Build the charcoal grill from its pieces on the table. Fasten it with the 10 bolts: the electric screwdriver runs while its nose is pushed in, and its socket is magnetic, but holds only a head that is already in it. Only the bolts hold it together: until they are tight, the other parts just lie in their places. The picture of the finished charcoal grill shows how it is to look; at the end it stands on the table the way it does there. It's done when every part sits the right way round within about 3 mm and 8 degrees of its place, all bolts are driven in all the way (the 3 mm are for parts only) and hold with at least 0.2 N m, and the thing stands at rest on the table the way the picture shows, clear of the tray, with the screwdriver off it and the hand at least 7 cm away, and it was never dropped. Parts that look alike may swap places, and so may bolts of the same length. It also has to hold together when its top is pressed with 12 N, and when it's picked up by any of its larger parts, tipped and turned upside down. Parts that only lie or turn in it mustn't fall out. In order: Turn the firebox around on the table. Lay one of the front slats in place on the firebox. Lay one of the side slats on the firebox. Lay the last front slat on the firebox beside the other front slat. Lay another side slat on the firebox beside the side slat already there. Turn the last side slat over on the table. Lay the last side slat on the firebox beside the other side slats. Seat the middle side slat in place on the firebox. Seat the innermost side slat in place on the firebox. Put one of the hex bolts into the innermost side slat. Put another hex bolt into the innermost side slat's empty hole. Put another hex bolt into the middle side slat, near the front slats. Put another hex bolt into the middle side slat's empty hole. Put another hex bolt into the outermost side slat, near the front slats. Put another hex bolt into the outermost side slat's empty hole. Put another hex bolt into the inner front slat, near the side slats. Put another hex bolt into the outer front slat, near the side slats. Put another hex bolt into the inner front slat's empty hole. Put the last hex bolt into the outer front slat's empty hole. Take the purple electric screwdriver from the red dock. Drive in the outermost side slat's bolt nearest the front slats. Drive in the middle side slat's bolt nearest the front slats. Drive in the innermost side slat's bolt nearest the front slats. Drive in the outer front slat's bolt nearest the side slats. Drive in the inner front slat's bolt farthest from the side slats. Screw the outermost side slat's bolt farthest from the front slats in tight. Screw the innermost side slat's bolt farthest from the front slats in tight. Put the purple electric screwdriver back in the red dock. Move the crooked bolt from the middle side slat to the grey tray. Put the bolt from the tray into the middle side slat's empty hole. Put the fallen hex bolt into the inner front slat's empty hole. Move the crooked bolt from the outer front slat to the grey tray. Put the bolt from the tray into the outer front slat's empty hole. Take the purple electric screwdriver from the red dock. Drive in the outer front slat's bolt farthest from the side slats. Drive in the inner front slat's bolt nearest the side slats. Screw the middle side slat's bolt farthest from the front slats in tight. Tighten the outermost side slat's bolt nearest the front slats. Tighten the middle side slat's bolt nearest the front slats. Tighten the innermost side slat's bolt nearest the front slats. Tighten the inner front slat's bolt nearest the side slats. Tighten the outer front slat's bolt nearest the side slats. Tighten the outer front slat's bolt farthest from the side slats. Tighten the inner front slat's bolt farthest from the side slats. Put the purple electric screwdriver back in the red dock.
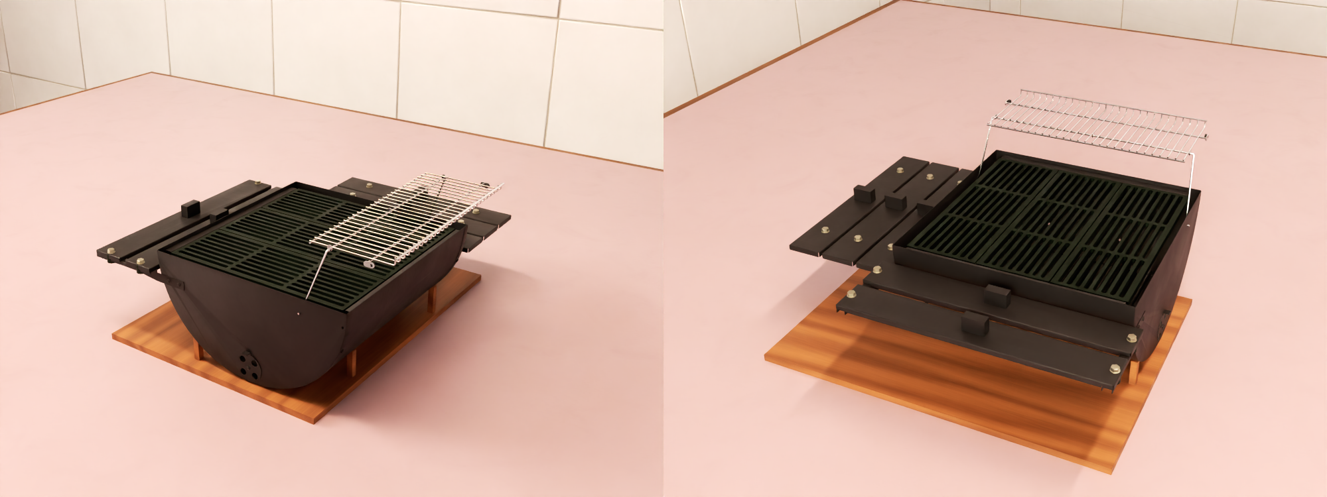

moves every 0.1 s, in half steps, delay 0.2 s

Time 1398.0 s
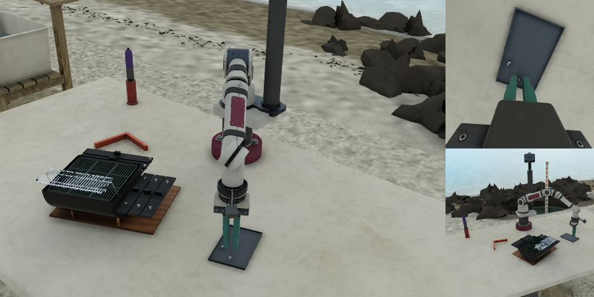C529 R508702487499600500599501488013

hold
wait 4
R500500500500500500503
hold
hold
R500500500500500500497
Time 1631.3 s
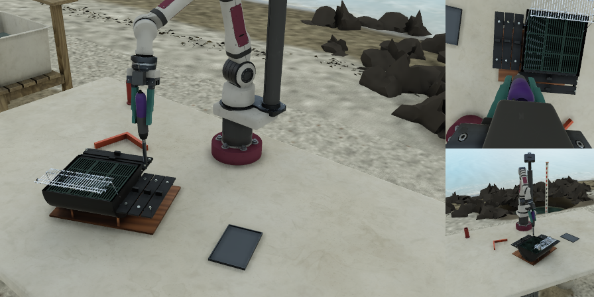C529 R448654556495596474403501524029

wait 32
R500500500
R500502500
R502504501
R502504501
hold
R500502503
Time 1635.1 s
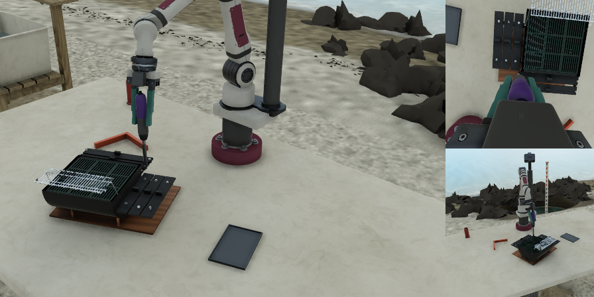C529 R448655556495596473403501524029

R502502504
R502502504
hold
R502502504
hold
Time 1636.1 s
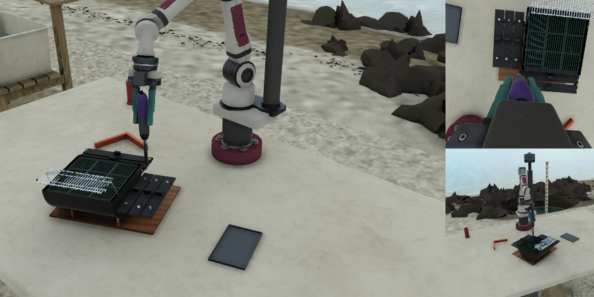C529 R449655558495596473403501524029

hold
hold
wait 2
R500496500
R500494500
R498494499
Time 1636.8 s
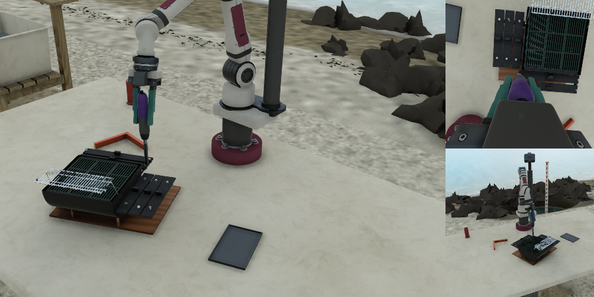C529 R449655558495596474403501524029

R500494500
hold
hold
hold
hold
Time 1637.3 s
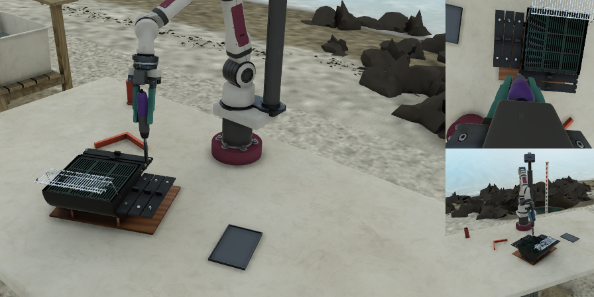C529 R449654558495596474403501524029

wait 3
R500490500
R500478500
R498464499
R497452497
R495458496
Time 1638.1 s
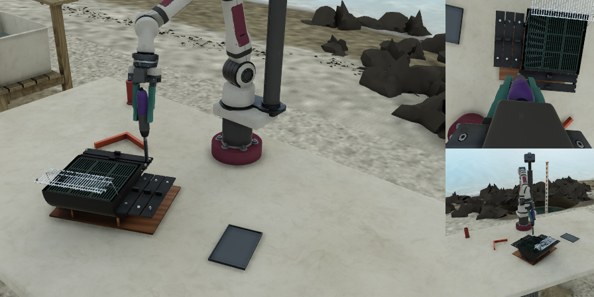C529 R449651558495596474403501524029

R492474494502500501500
R494488495
hold
hold
hold
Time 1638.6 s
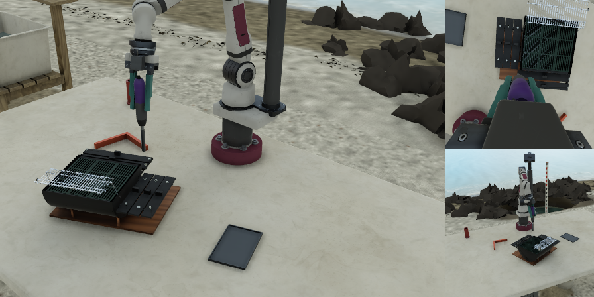C529 R447643557494597474403501524029

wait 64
R500500500
R500504500499500502500
R502506501
R503506503
R503506503
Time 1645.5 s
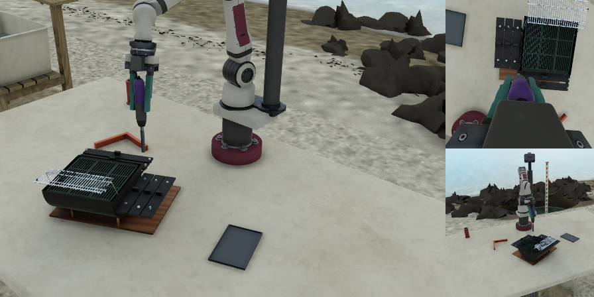C529 R447645557494596474403500524029

R500506503
R502514504
R502524504
R503528503
R502526501
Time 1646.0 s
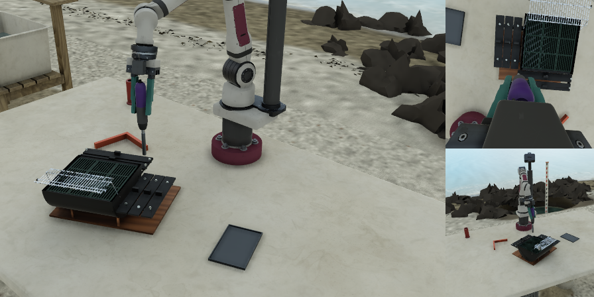C529 R448648557494596474403500524029

R500520500
R500514500
R500508500
R500504500
hold
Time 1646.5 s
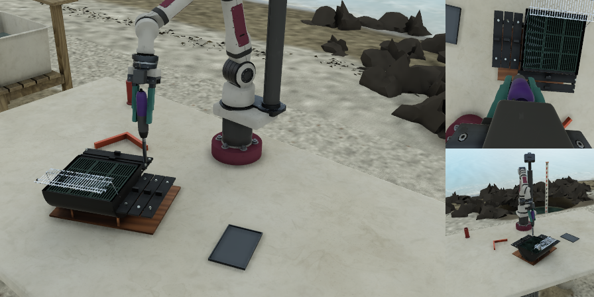C529 R448654558494596474403500524029

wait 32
R500500500
R500502500
R502504501
R502506501
R500506500
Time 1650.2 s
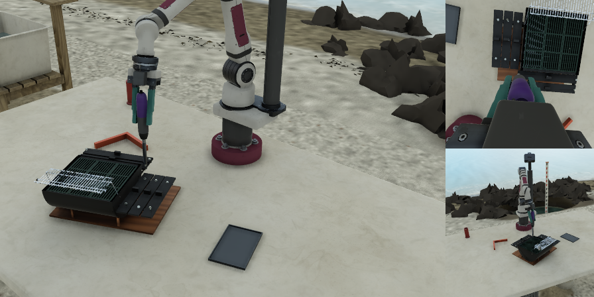C529 R448655558494596474403500524029

R500508500
R500508500
hold
hold
hold
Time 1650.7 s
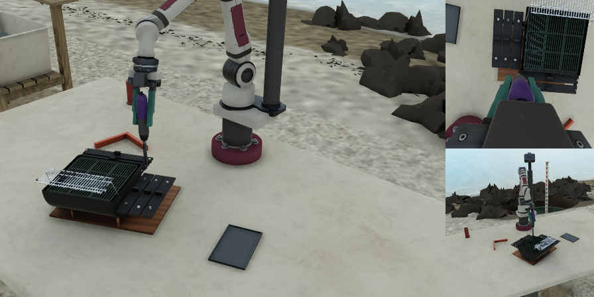C529 R448656557494596473403501524029

hold
R497504503
hold
R499502502
R499500502
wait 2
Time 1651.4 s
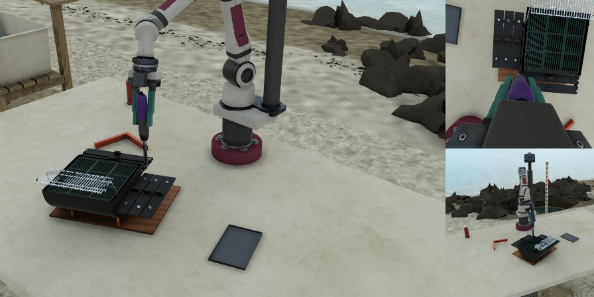C529 R448655557494596473403501524029

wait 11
R499504502
R499506502
R500506500
hold
R499504502
R497504503
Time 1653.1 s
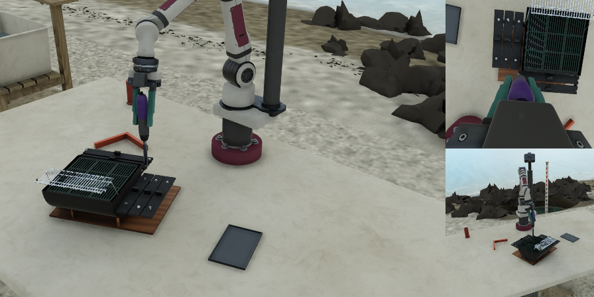C529 R448656557494596473403501524029

hold
R497504503
hold
R496504505
hold
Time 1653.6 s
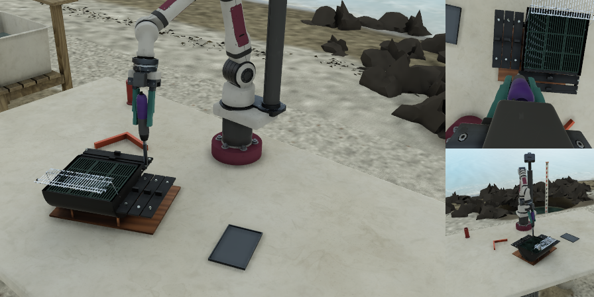C529 R448656558495596473403501524029

hold
hold
R495506503
hold
R496504505
hold
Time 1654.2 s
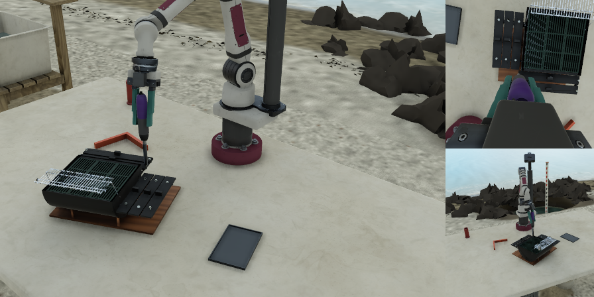C529 R448656558495596472403502524029

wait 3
R497504503
R499502502
R500502500
hold
hold
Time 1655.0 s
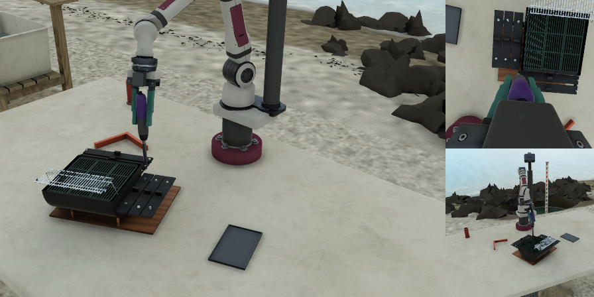C529 R448655558495596473403501524029

R500502503
hold
hold
R499504502
hold
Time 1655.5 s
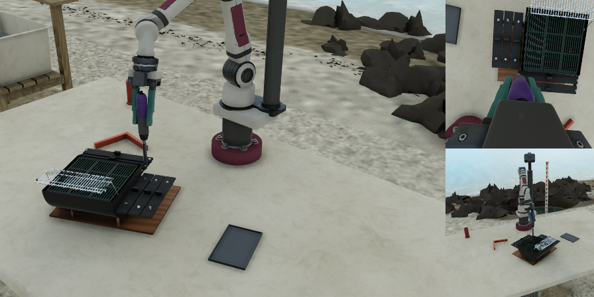C529 R448655558494596473403501524029

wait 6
R500502500
R501502498
R503500500
hold
R500498500
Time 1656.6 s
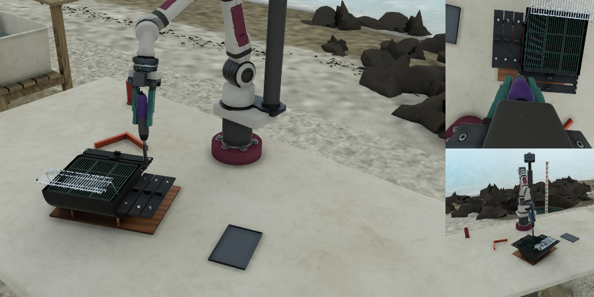C529 R448655557494596473403500524029

hold
R500494500
R500492500
R500492500
hold
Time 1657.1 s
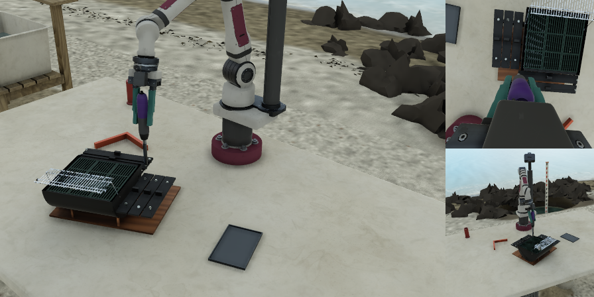C529 R448654557494596474403500524029

hold
hold
hold
hold
hold
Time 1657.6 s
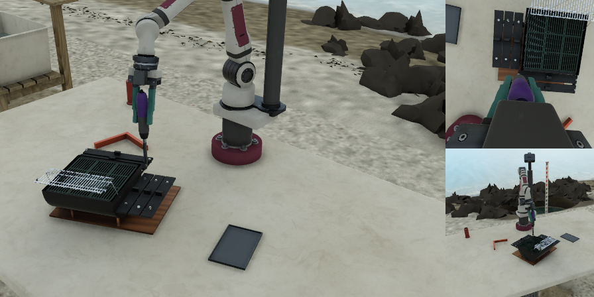C529 R448654557494596474403500524029

hold
R500488500
R500476500
R500464500
R498456499
R498460499501500498500
R497472500
R497484500
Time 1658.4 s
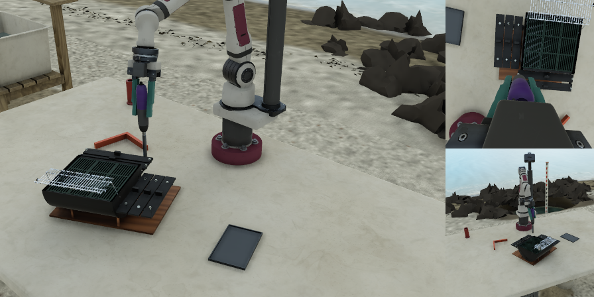C529 R448646557494596474403500524029

R498494499500502500500
hold
hold
hold
hold
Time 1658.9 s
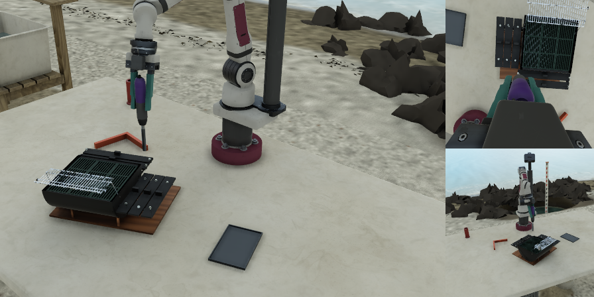C529 R448643557494597475403501525029

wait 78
R500502500
R500506500500500497500
R502508501
R503510503
R503518503
R504526501
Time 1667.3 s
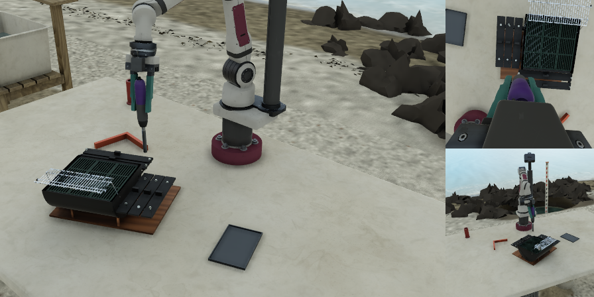C529 R448645557495597474403502525029

R503528500
R502526501
R499520502
R500514500
R500508500
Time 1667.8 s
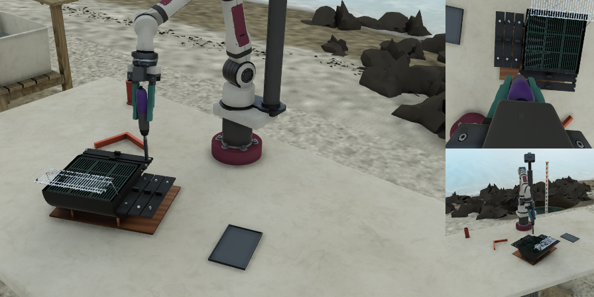C529 R448653558495597474403502525029

R500504500
hold
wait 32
R500500500
R502502501
R502504501
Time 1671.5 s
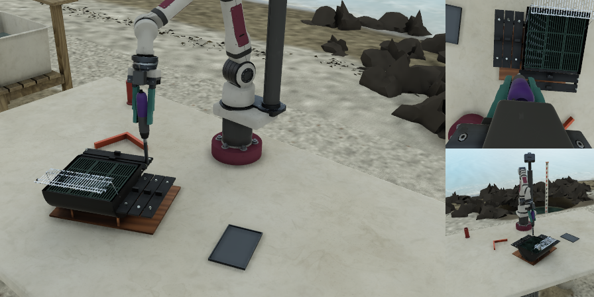C529 R448654557495597475403502525029

R500504500
hold
R499502502
hold
R497502503
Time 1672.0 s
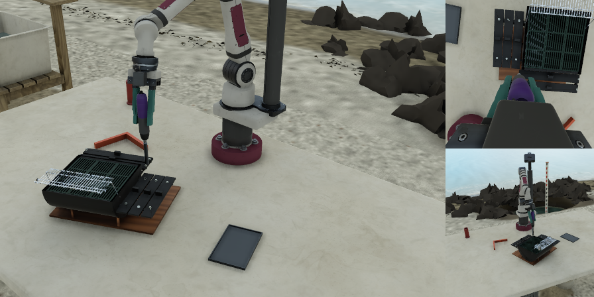C529 R448655558495597474403502525029

hold
R497502503
hold
R497502503
hold
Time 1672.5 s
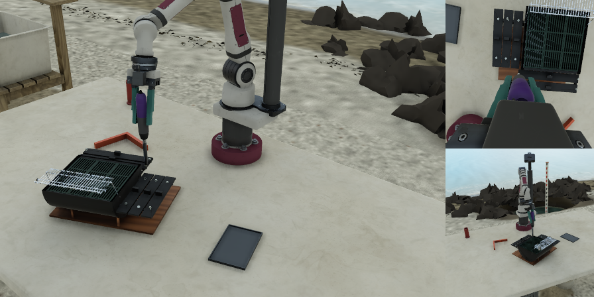C529 R448655558495596474403502525029

R497502503
hold
hold
hold
hold
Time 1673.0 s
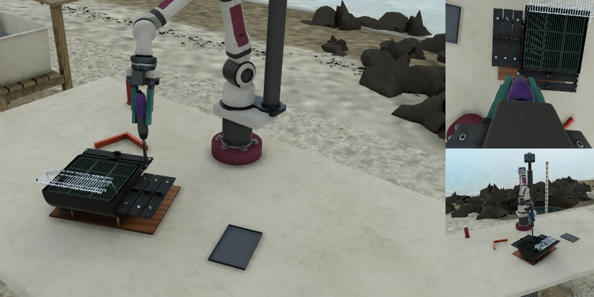C529 R447655558495596474403502525029

R500502500
hold
R500500500
R500498500
R500496500
R499494502
R497494500
hold
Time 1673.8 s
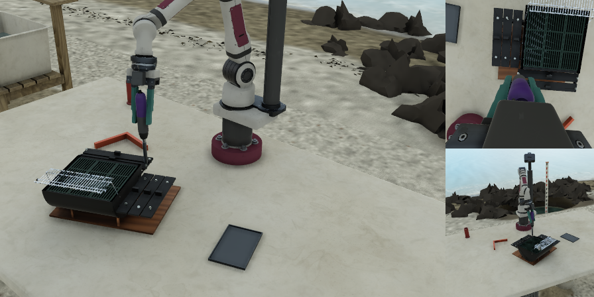C529 R448654559495597475403502525029

hold
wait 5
R500494500
R500484500
R500470500
R501458498
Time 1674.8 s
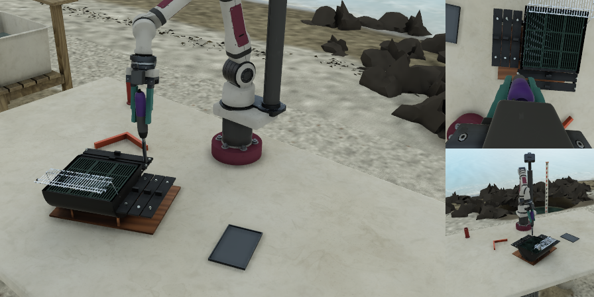C529 R447653558495597475403502525029

R503454497
R504466493
R506482489500498503500
R504492493
hold
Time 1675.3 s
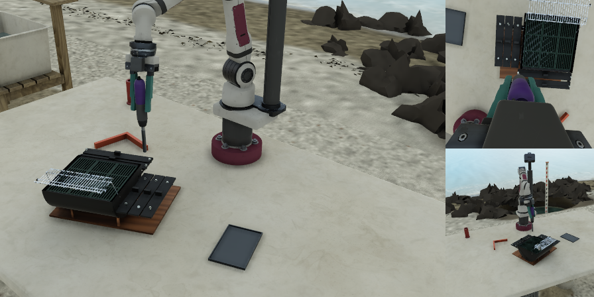C529 R448644557495597475403501525029

hold
hold
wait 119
R500502500500500497500
R500508500
R502510501
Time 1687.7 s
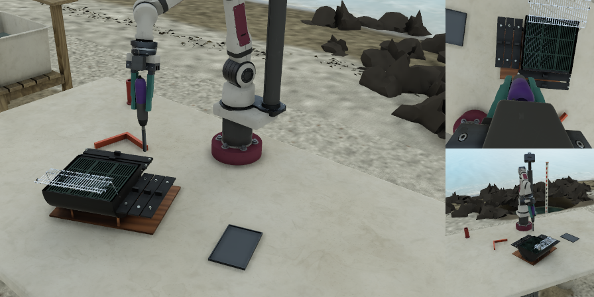C529 R448644557494597475403501524029

R503510503
R502518504
R502526504
R500528503
R502524501
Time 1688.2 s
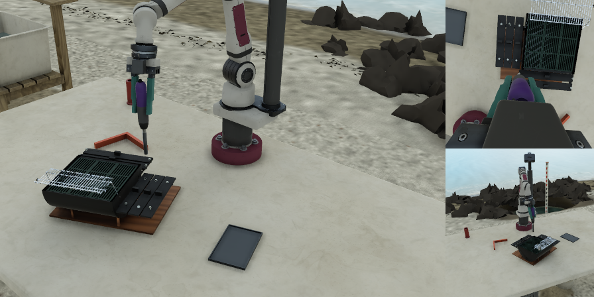C529 R448647557495597475403502524029

R500518500
R500514500
R500508500
R500504500
hold
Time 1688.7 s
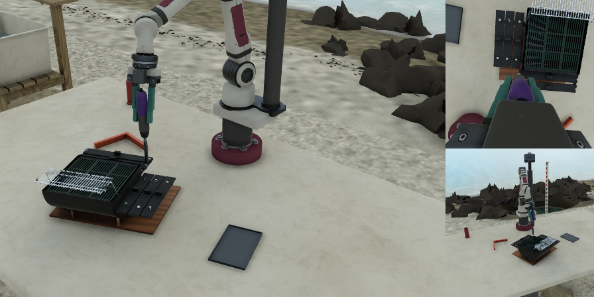C529 R449654557495597475403502524029

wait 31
R500500500
R500502500
R500504500
R500504500
hold
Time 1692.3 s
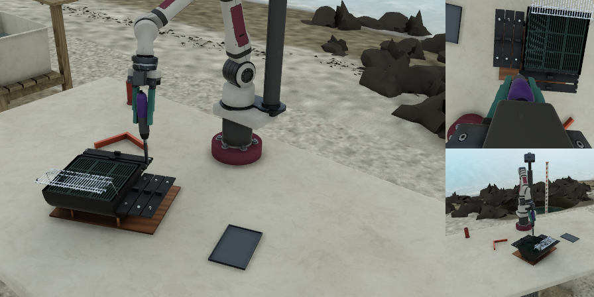C529 R448655557495597475403502524029

R500502503
R499502504
hold
R497502503
hold
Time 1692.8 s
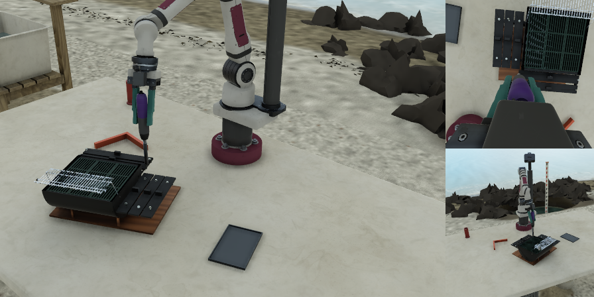C529 R448655558495596474403502524029

R497502503
hold
R496502502
R496502502
R497502503
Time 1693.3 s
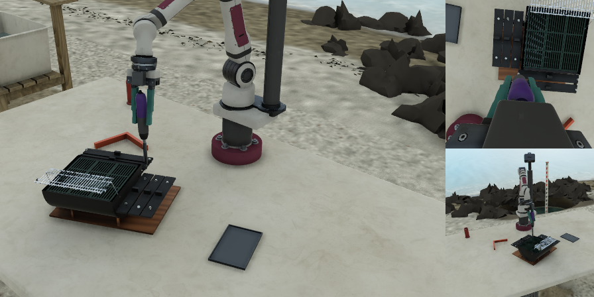C529 R448655558496596474403502524029

hold
hold
hold
hold
hold
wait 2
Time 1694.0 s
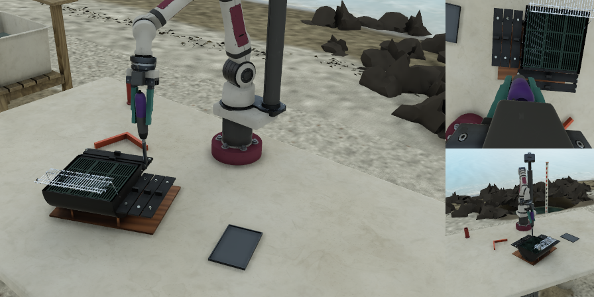C529 R447655558495596474403502524029

hold
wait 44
R501502498
hold
hold
R500500500
